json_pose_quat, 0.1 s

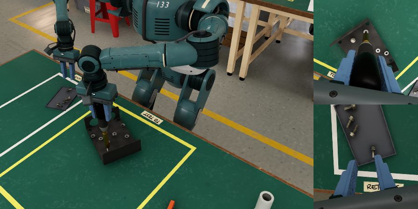R 337 -294 84, 22 12 -97, 24 -97 -6, 30. L 514 116 211, -2 -1 -100, 33 -94 0, 36. Base. Camera 961 697 867, -59 -47 -65, -62 79 -1
{"right": {"position": [0.337, -0.294, 0.084], "rotation": [0.046, -0.985, -0.118, -0.116], "gripper": 0.030}, "left": {"position": [0.514, 0.116, 0.211], "rotation": [0.002, 0.986, 0.169, -0.009], "gripper": 0.036}, "base": [0.000, 0.000, 0.000]}

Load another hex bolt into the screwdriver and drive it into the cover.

{"right": {"position": [0.332, -0.303, 0.069], "rotation": [0.013, -0.991, -0.091, -0.100]}, "left": {"position": [0.513, 0.116, 0.208], "gripper": 0.000}}
